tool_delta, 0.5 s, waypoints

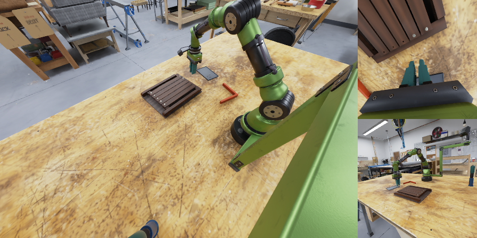R 92 463 712, 2 100 1, -46 0 89, 13. Camera 536, 0 82 57, 100 0 0

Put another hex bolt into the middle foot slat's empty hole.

R393489512501501570500
